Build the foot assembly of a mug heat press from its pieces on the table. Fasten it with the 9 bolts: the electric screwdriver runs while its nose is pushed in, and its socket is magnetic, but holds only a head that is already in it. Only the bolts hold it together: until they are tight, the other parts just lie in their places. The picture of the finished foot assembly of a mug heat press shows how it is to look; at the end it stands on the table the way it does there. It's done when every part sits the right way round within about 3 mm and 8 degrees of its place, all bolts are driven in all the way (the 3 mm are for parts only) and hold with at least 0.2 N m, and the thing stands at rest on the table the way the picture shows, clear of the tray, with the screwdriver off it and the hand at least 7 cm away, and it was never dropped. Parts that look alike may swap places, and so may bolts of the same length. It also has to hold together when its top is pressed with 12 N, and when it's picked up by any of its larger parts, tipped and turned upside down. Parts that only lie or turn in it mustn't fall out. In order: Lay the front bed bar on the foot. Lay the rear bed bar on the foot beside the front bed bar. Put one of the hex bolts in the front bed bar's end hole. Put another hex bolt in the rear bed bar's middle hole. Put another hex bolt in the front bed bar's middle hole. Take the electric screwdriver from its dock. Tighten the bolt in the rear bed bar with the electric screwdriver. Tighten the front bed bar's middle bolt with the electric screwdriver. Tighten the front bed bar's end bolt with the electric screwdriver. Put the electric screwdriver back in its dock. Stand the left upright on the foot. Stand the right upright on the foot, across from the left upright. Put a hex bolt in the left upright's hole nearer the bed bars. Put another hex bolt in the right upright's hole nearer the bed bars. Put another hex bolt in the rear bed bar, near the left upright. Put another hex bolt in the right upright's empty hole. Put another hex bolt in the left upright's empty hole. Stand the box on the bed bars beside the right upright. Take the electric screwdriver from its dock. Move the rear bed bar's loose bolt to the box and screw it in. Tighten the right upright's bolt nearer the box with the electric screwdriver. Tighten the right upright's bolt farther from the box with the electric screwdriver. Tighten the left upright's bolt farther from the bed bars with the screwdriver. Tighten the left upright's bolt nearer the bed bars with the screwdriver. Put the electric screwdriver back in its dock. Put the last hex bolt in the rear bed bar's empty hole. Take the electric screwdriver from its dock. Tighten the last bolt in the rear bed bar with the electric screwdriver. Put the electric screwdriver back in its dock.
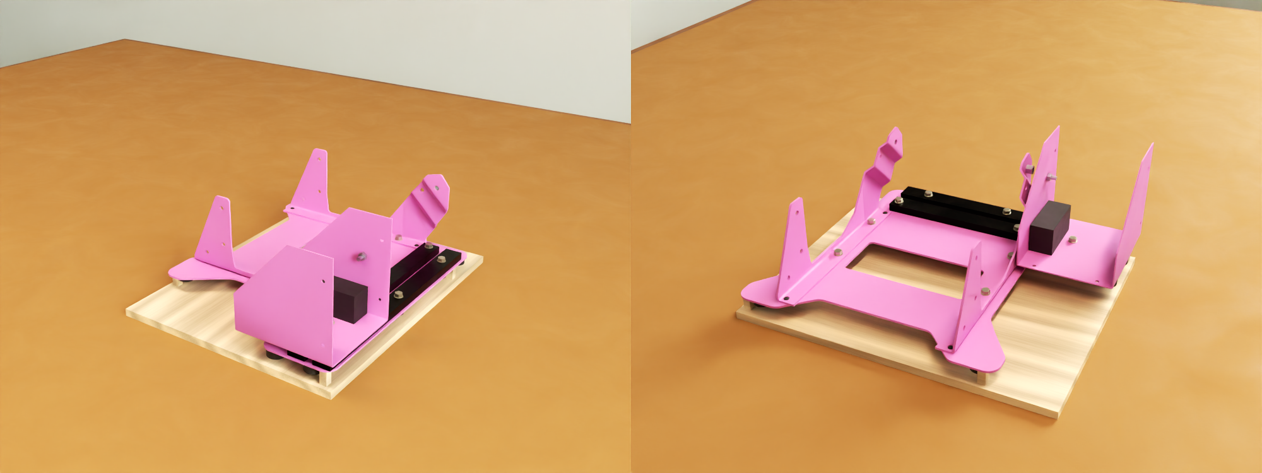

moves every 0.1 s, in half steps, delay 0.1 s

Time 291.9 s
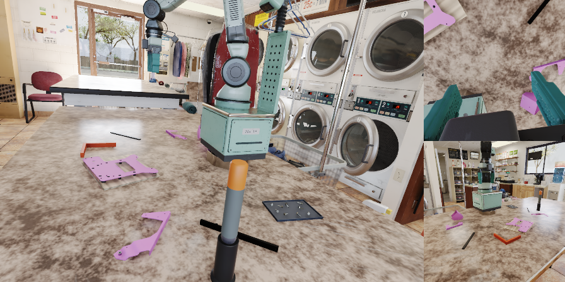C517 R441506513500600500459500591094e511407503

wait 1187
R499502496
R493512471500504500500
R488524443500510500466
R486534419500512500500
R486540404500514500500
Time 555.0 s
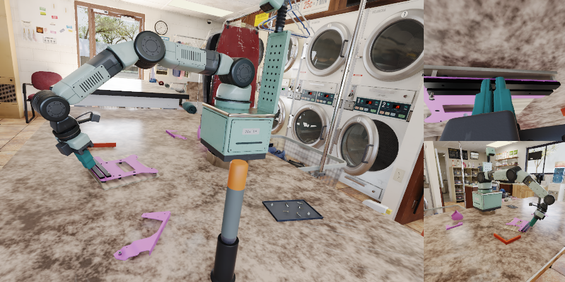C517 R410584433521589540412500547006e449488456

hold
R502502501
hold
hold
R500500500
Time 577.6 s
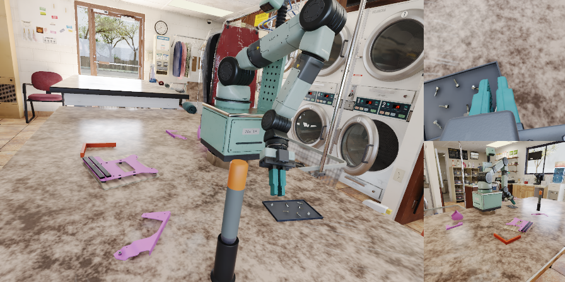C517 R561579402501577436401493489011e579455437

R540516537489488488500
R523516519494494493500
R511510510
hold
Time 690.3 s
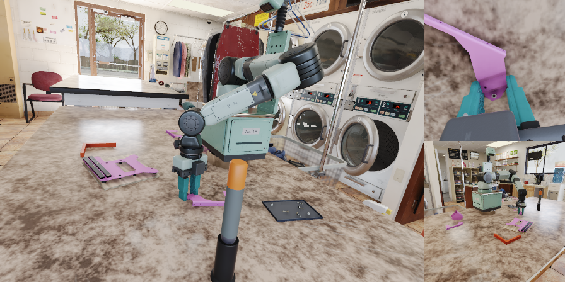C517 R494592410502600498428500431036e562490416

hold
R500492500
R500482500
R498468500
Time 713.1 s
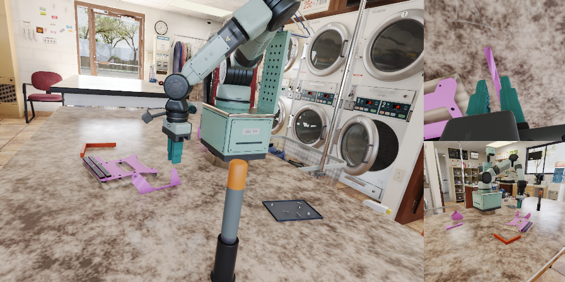C517 R481570424499600503559503420018e539453421

R501506504
hold
hold
hold
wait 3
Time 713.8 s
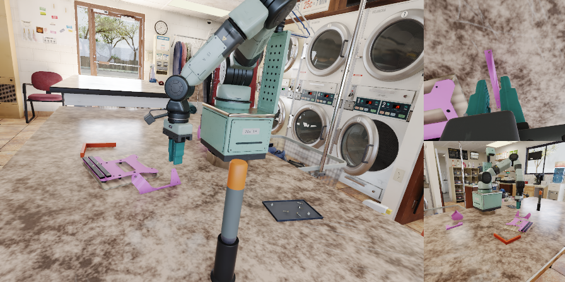C517 R481571425500600501563501422018e537452421

R500506500
R500518500
R500530502
R500536500
R500536500
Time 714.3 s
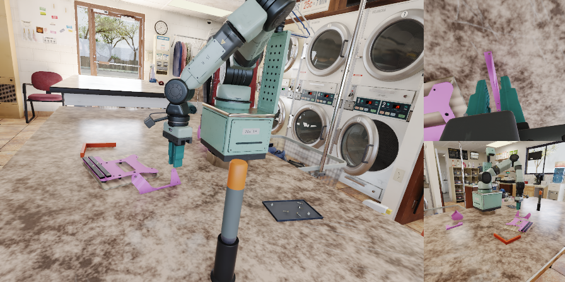C517 R481574425500600501563501422018e536454420

R500530500
R500522502
R500516500
R500510498
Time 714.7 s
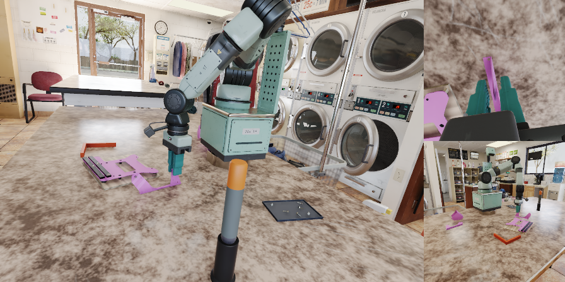C517 R481581426500600501563501422018e533459417

hold
R500500500
R500500500498500500482
hold
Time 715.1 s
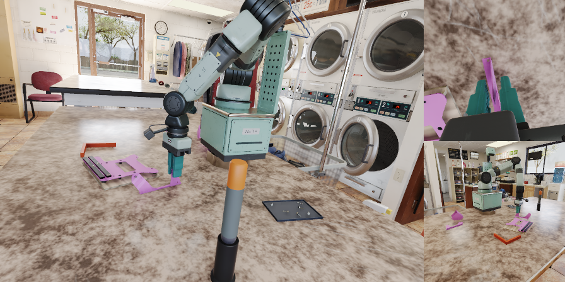C517 R481582425500600501563501422018e533460417

hold
hold
hold
hold
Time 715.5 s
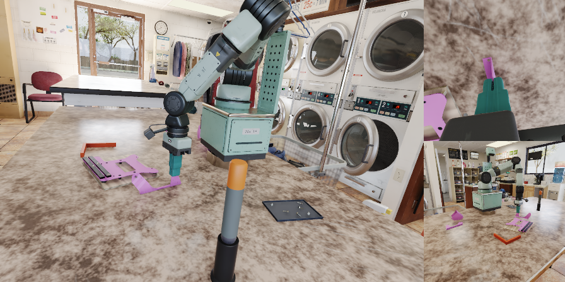C517 R481582425499600500563501422001e533460417

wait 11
R500498500
R499486502
R493470504e506480509
R474460502
R451460502500498500500
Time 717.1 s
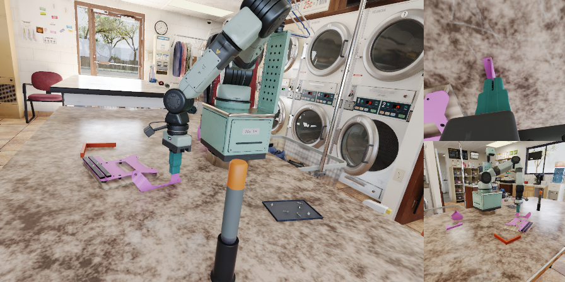C517 R481579426499600500563501422000e533458418

R427466514500496500500
R415470530500496500500
R417474548498496500500e432496507
R428480559498496500500
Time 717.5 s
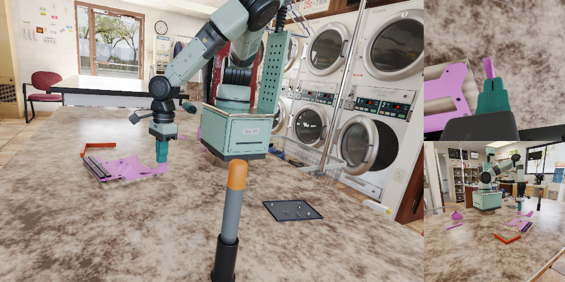C517 R467572429500600500565501424000e524455420

R448494554
R467510541500498502500
R483524523500498502500
R494530510
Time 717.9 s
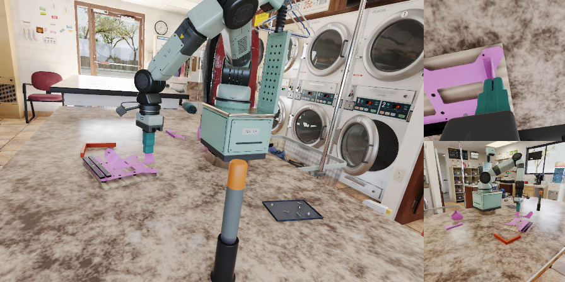C517 R456570439499600500566500425000e512455421

R498522500
hold
hold
hold
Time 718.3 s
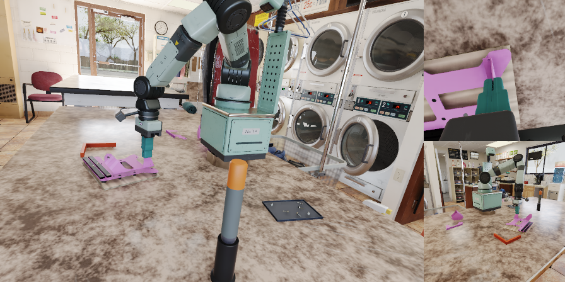C517 R455575441499600500567500426000e509458420

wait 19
R500500500
R502504500
R501508498
R500508498
R498506499
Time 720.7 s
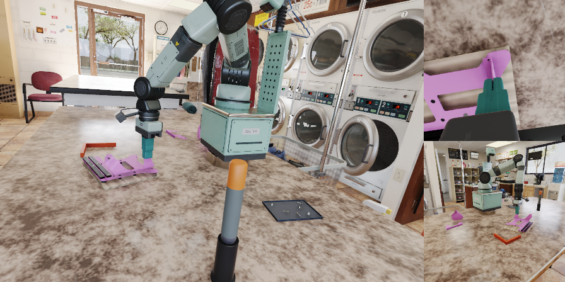C517 R455575440499600500567501426000e509458420

R498506500
R500506500
R500504500
R500504500
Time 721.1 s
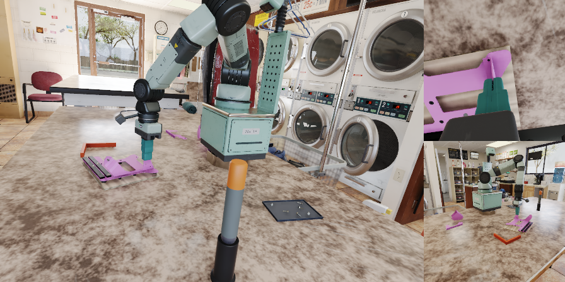C517 R455577440499600500567501425000e508459420

R500504500
R500500500
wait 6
R500500500500500500514
R502500500
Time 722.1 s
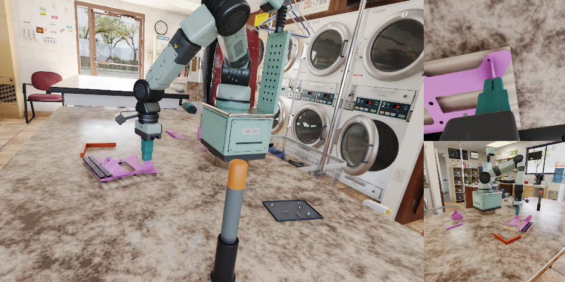C517 R455577440499600500567501425000e508460420

hold
hold
hold
R500494500
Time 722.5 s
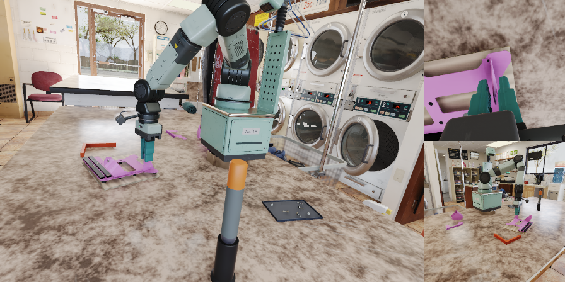C517 R455577440499600500567501425014e508460420

R498486500
R499476502
R499466502
R499462502
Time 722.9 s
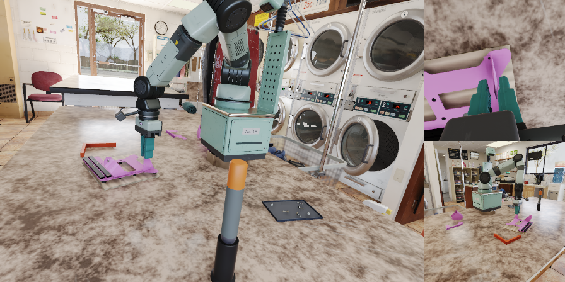C517 R455574441499600500567501425014e509458420

R500464500
R500474500
hold
hold
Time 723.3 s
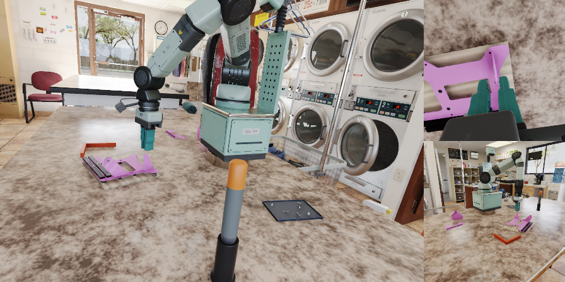C517 R455567441499600500567501425014e511452423

hold
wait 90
R494502510498502500500
R478506534496506501500e465506507
R460506564496512501536
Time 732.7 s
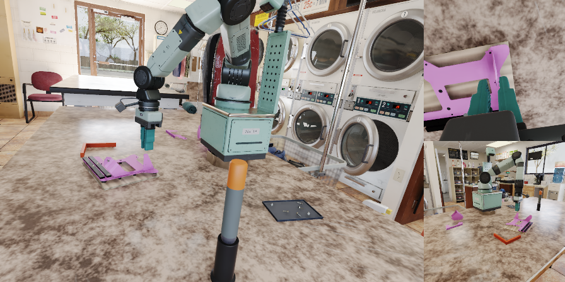C517 R454567441499600499566500425014e511452423

R452506586496516501500
R454504594496518501500e416508527
R456504604498520500500
R464506604500518500500
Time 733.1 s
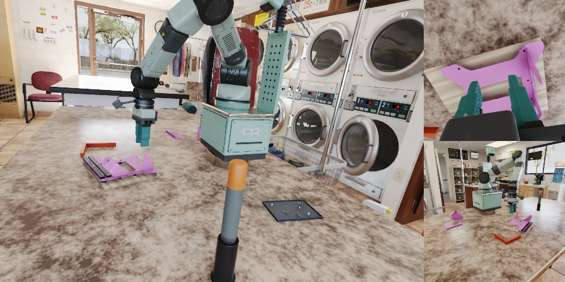C517 R445569457498600497558498419044e496453427

R472508610500518500500e421518537
R480510610502518500500
R485508613502520500500
R491508612502520500500e428520549
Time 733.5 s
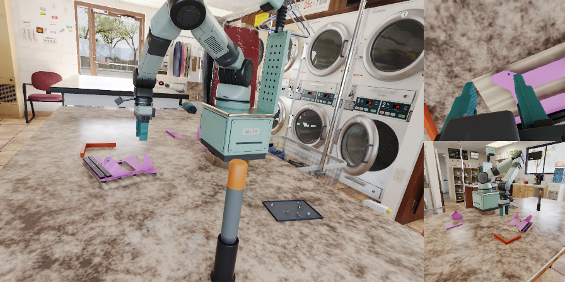C517 R439570480498600497547498412050e479457435

R498506616502520500500
R509506615502518500500
R517506615500518502500e435516568
R524506610501518504500
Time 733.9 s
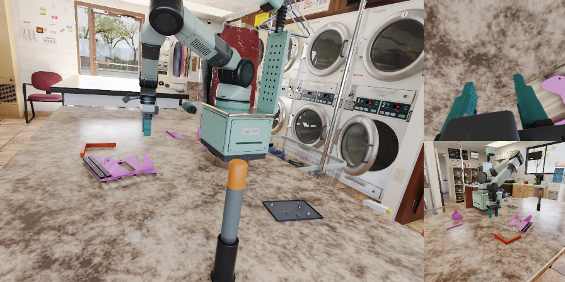C517 R439571503498600498534499406050e464460447

R528508611499520504500
R532508610498520507500e441520591
R538506610497520511500
R545504604498518515500
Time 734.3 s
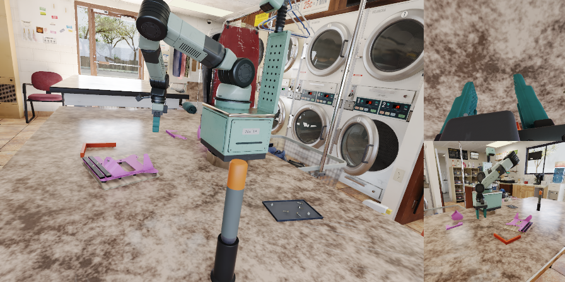C517 R444573526494600497521499402050e451464464

R554506598497518519500e459520616
R558506591498518523500
R562506592499520529500
R559504588500520533500e485534652
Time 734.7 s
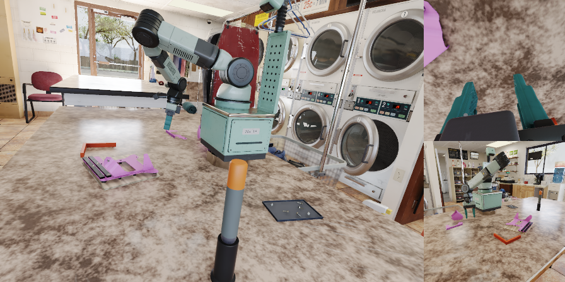C517 R455574547481598496508498400050e442468488

R559504580501518537500
R553506563503516534500
R539516542504512526500
R522520521504506516500
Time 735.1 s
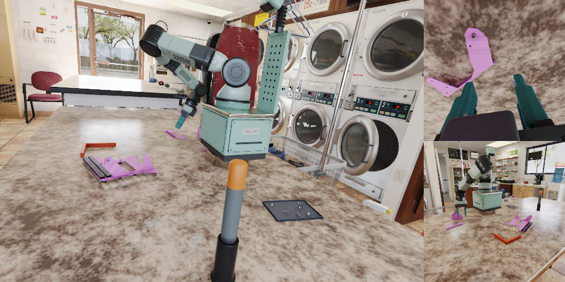C517 R467575563457590501495499400050e441475520

R509512510
hold
R500500500
hold
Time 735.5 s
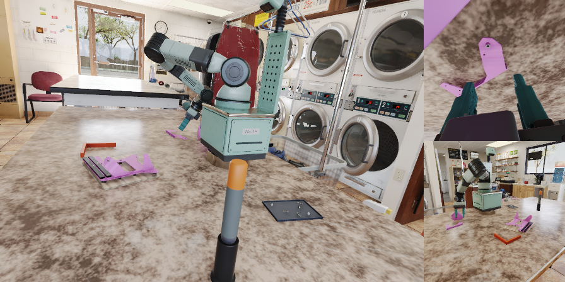C517 R470578566451587504492500400050e442480528

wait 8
R500510500
R498526499
R498536499
R500542498
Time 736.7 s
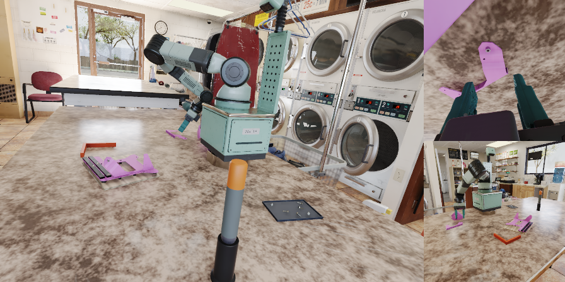C517 R469581566451587503493500400050e442482528

R500540502
R502536500
R502526500
R500518500
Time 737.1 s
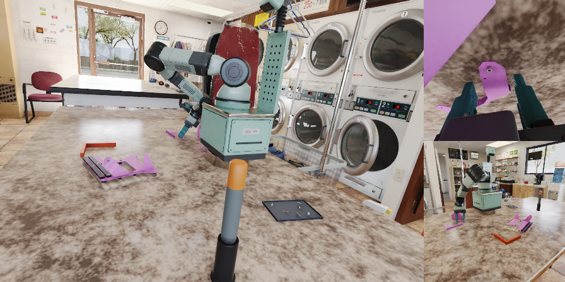C517 R469589566451587503493500400050e442489530

R500510500
hold
R500502498498500500477
hold
hold
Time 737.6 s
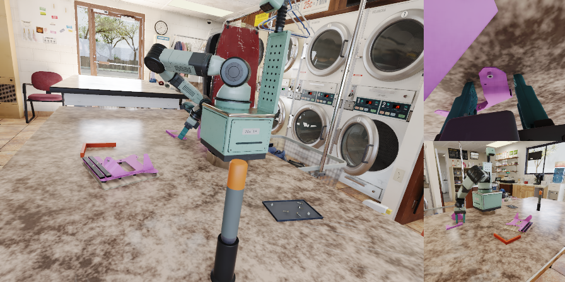C517 R469590566451587503493500400051e442491531

R500504498500500500500
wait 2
R500502498498500500493
R500502498498500500504
hold
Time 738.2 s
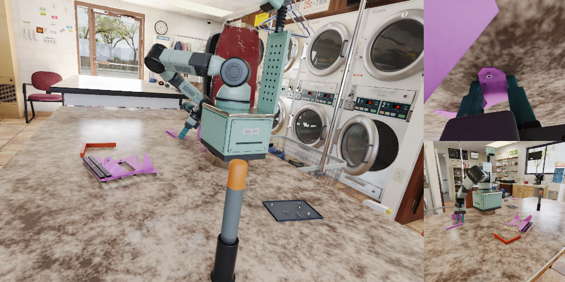C517 R469590566451587504493500400034e442491531

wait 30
R500500498
R500482498498502499500
R497460497496504499500e499466488
R488440493486510501500
R476428486474518502500
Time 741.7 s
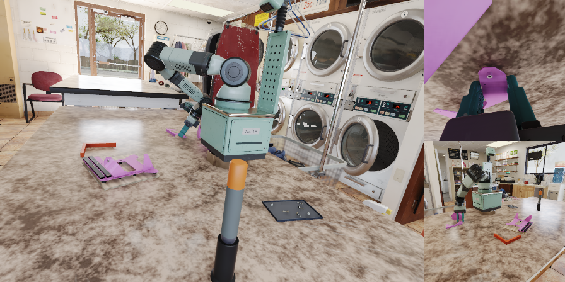C517 R469587566451587503491498400034e442487530

R466422482463526501500
R462424479456530499500
R459430477452532498500e526414487
R459436475451532494500
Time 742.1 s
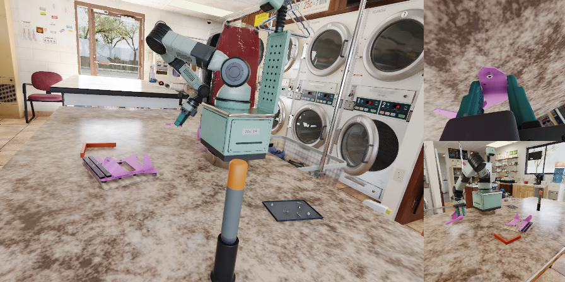C517 R463571562450586490474475407034e446467527

R458444471451532492500
R458452471450532488500e517458485
R460460471451530486500
R461464469450530482500
